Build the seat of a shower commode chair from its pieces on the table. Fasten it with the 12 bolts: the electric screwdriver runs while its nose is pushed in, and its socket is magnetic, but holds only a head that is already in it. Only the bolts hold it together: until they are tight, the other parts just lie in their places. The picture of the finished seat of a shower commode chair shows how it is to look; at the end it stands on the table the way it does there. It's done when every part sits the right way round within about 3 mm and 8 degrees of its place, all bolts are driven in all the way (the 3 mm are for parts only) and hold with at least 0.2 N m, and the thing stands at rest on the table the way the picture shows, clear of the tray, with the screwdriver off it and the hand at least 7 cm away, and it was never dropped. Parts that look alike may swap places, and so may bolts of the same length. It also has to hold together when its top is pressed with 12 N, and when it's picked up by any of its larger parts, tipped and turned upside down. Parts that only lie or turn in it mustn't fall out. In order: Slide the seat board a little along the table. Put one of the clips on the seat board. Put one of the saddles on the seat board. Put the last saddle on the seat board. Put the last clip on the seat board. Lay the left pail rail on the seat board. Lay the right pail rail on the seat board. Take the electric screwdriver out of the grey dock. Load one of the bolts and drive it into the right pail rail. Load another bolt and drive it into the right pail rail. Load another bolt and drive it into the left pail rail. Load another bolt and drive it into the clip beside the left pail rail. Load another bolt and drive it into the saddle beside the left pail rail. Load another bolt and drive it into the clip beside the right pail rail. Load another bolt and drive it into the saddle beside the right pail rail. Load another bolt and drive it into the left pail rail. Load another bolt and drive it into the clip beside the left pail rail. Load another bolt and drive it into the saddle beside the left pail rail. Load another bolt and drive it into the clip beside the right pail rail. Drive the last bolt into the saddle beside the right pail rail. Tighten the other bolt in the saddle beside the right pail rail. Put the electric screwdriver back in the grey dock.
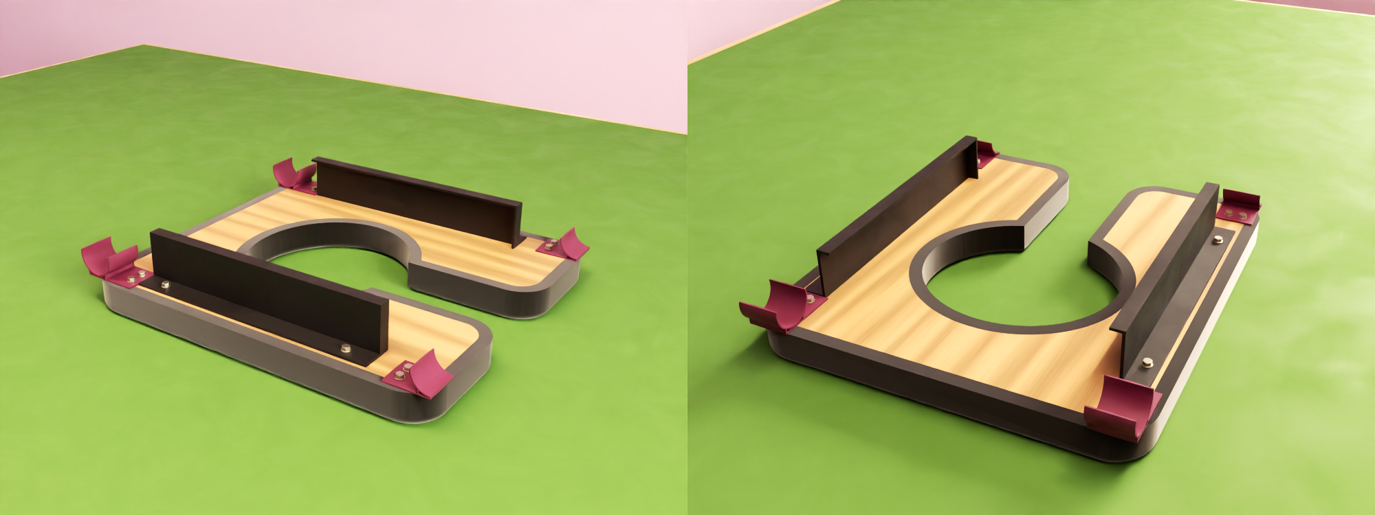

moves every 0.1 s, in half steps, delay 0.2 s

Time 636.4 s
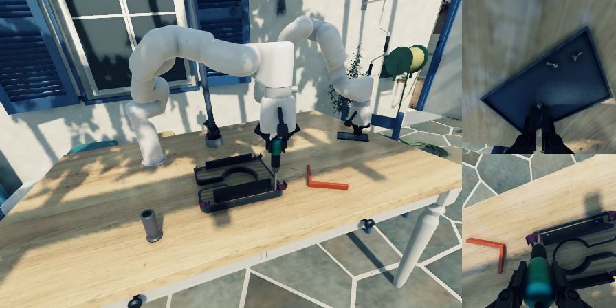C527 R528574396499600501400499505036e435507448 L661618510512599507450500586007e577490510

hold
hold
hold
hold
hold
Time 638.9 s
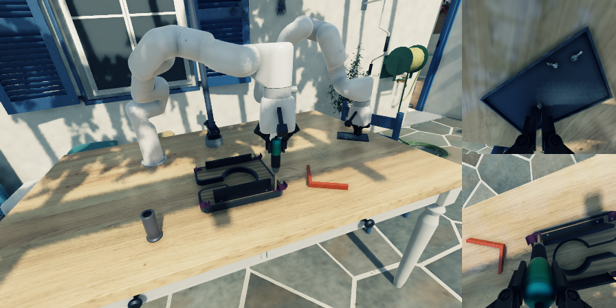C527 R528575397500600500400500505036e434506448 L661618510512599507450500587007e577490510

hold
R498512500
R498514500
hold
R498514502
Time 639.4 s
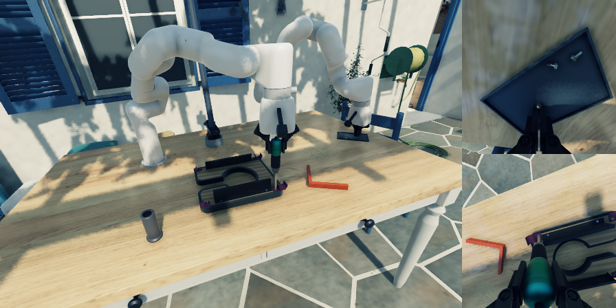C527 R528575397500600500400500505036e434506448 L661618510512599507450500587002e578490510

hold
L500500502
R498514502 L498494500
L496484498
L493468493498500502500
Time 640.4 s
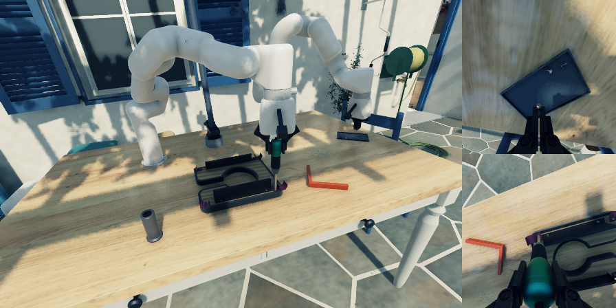C527 R528576397500600500400500505036e434506448 L654605506509600505450500587002e565484520

R498514502 L437456433492500513500
L434476422494500515500
L433490414492500517500
L429498412490500517500
L431500416490498515500
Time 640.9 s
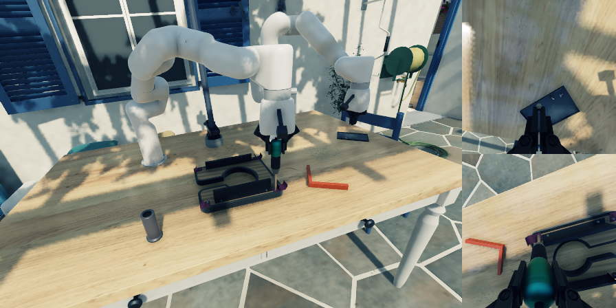C527 R528576397500600500400500505036e434506448 L636595486496600498449500586002e556482530

L427500413492500513500
L427502415492500513500
L429500418491500513500
L427500417491500513500
L422500421492500513500
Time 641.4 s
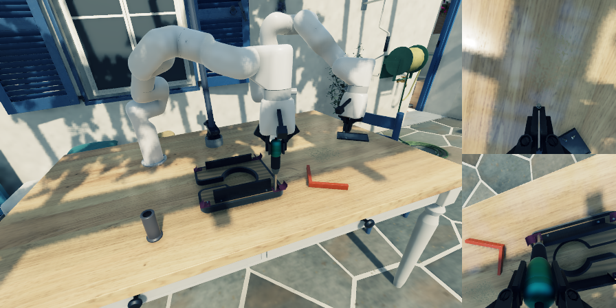C527 R528576397500600500400500505036e434506448 L619595465485598491449500586002e555482528

L420500427492498513500
L411498434493500511500
L409498446493500511500
L403498447491500511500
L405500453493498511500
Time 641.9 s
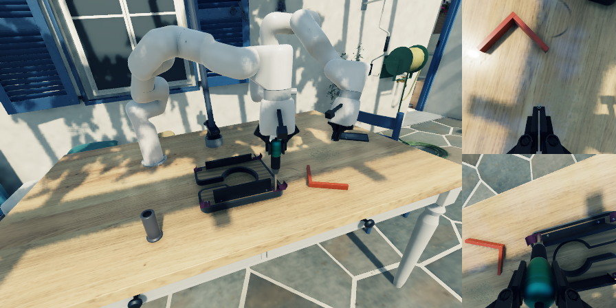C527 R528576397500600500400500505036e434506448 L596594446474595485449500586002e554482526

L402500457492500513500
L401502463492500513500
L397500466491500513500
L396498474491498513500
L393500482491498513500
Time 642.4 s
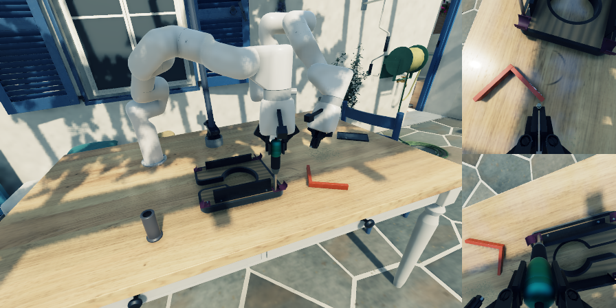C527 R528576397500600500400500505036e434506448 L569594435464591478449500586002e552481528

L395502486491500513500
L395506484492500515500
L402508477492498515500
L411520472492500513500
L425530468493500511500
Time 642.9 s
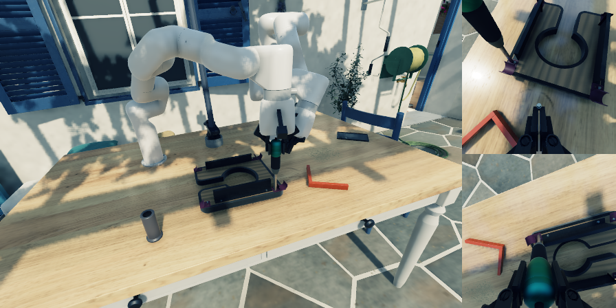C527 R528576397500600500400500505036e434506448 L538596429452583471448500585002e550481528

L449542472493498507500
L466550478495500506500
L487552489
L497546494
L500536498
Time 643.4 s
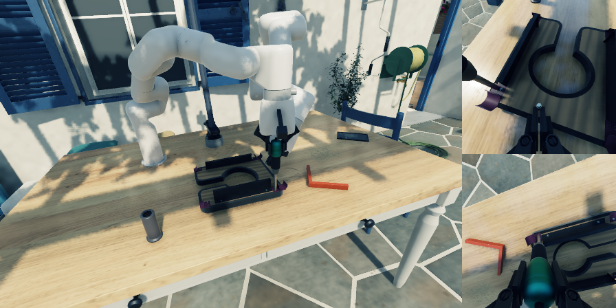C527 R528576397500600500400500505036e434506448 L527608423447579468448500585002e548483511

L502524498
L502514500
hold
hold
hold
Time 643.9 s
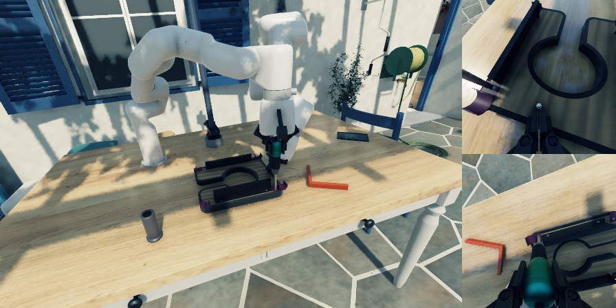C527 R528576397500600500400500505036e434506448 L527612423447579468448500585002e547485506

hold
hold
hold
hold
hold
R500510500500498500500
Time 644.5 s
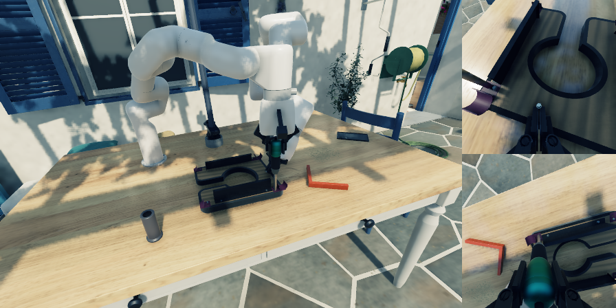C527 R528576397500600500400500505036e434506448 L527612423447579468448500585002e547485506

R500506500500496500500
R500502500500496500500
R500496500500496500500
R502492500500494500500
R502490500
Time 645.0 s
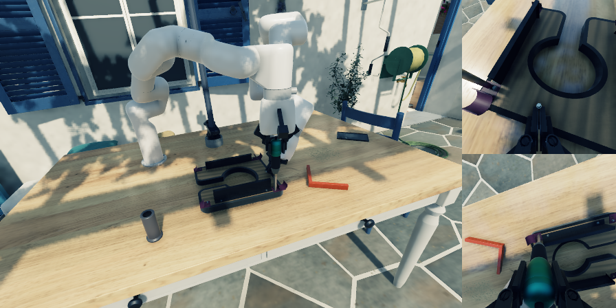C527 R528575397500600500400500502036e434506448 L527612423447579468448500585002e547485506

R502486500
R502484500
R500486500
hold
hold
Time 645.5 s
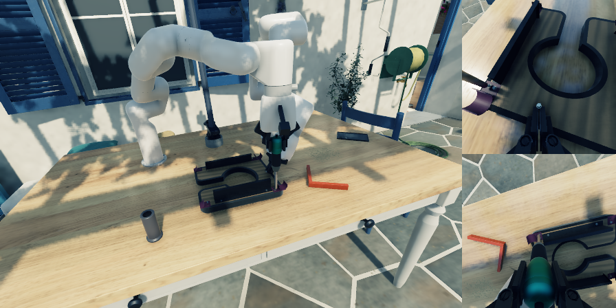C527 R528573397500600500400500501036e434506448 L527612423447579468448500585002e547485506

R500496498
hold
hold
hold
hold
hold
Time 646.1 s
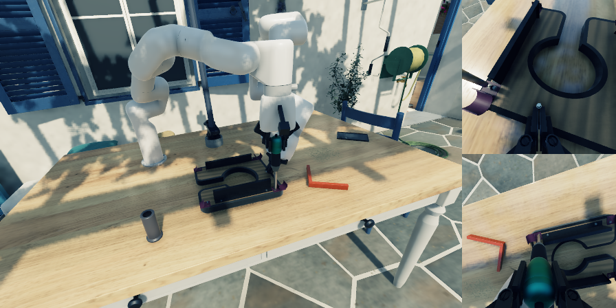C527 R528573396500600500400500501036e434506448 L527612423447579468448500585002e547485506

hold
hold
hold
hold
hold
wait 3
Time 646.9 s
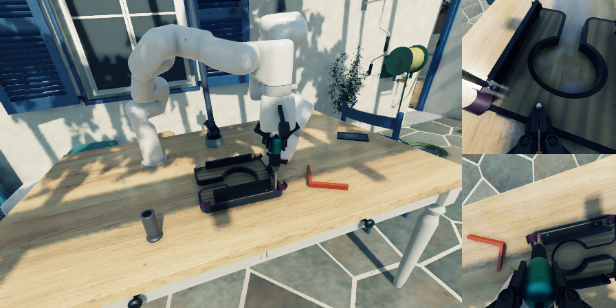C527 R528573396500600500400500501036e434506448 L527612423447579468448500585002e547485506

hold
hold
hold
hold
hold
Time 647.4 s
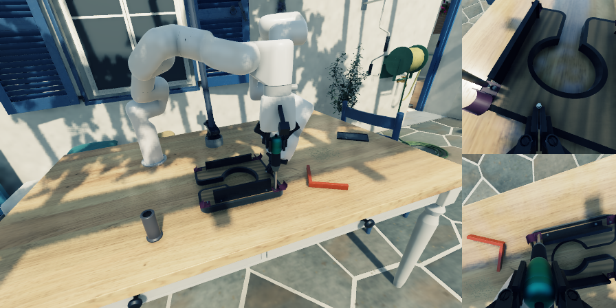C527 R528573396500600500400500501036e434506448 L527612423447579468448500585002e547485506

hold
hold
hold
hold
hold
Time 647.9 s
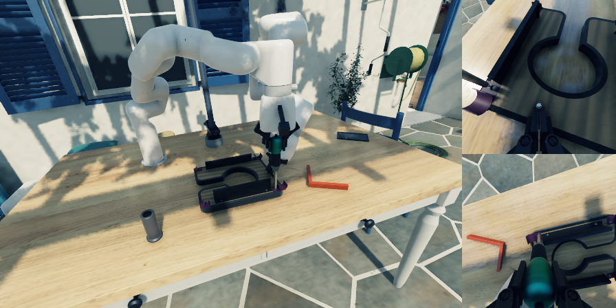C527 R528573396500600500400500501036e434506448 L527612423447579468448500585002e547485506

hold
hold
hold
hold
hold
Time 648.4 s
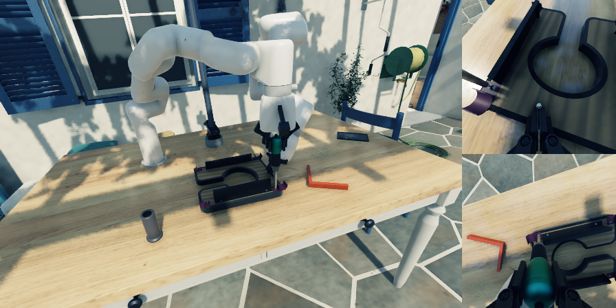C527 R528573396500600500400500501036e434506448 L527612423447579468448500585002e547485506

hold
hold
hold
hold
hold
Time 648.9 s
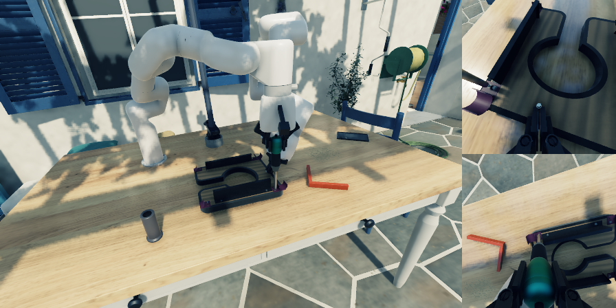C527 R528573396500600500400500501036e434506448 L527612423447579468448500585002e547485506

hold
hold
R500494500 L500504500
R500486498 L500498500
R502470496 L500486500500500502500
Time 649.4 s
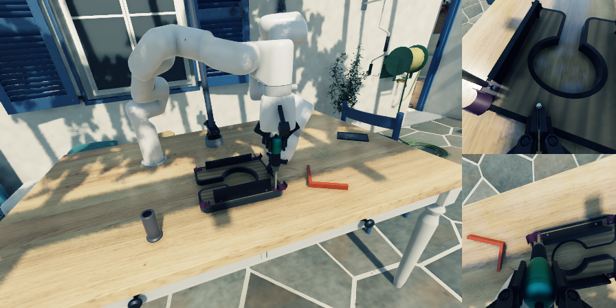C527 R528573396500600500400500501036e434506448 L527612423447579468448500585002e547485506

R503454492 L502468500495500506500
R502442496 L508454501493498511500
R502432504 L509448505490500519500
R504428523 L514450504485500528500
R505432543 L517460506480500536500
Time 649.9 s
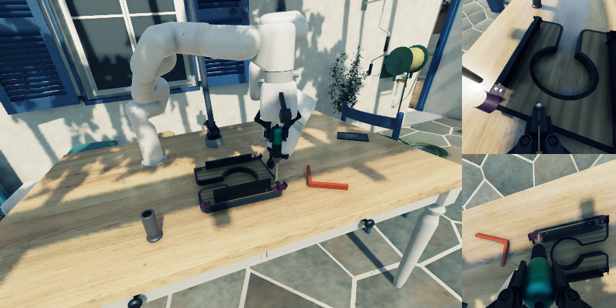C527 R528561396500600500400500501036e436508448 L528603423442573464447500585002e549483514

R506444559 L517474506477500540500
R505454567 L516484502478500536500
R504466569 L514492504481500530500
R505480567 L512496501485500523500
R504492559 L508498501492500513500
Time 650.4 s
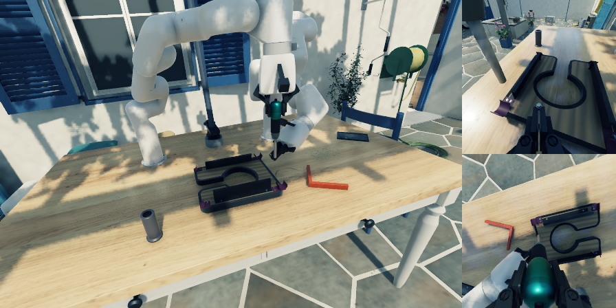C527 R529547411500600500400500501036e435503454 L532596424424544452447500585002e553484511

R503500545 L504500500
R502504532
R502504522
R501500512
R501498506
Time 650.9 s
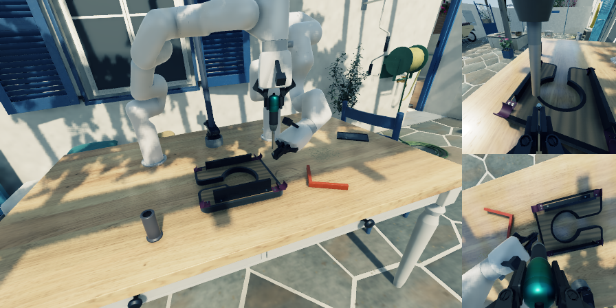C527 R530547422499600500400499501036e432499459 L534596425422538451447500585002e554485507

hold
hold
hold
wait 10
L500494502
L500486502
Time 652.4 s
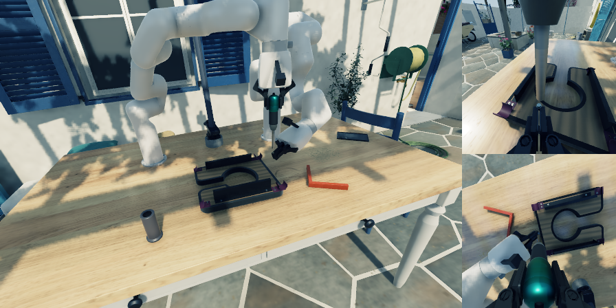C527 R530547423500600500400500501036e432498459 L534596425422538451447500585002e554485508

L500482502
L500484502
L500488500
L500492500
L500494500
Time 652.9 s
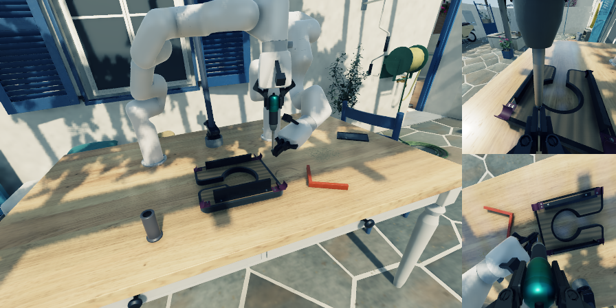C527 R530547423500600500400500501036e432498459 L533592425422538451447500585002e554484512

L500494500
hold
L500496500
hold
hold
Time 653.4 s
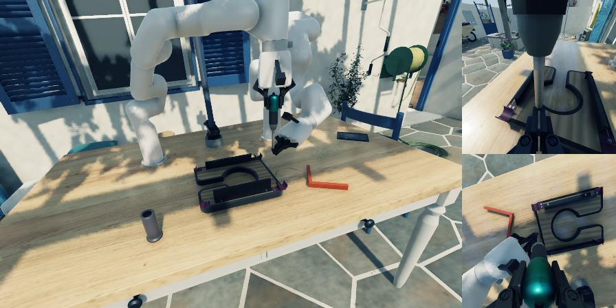C527 R530547423500600500400500501036e432498459 L534591425422538451447500585002e554483513

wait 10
R500500500500496500500
R500500500500476500500
R502500500500456500500
R502500500500448500500
R500502500500444500500
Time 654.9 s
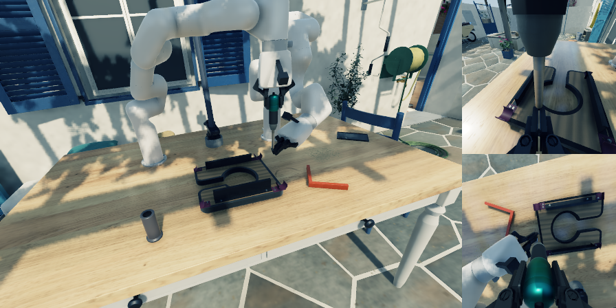C527 R531547423499600500402499478036e432499459 L534591425422538451447500585002e554483513

R500500500500444500500
R500500500500448500500
R500500500500468500500
hold
hold
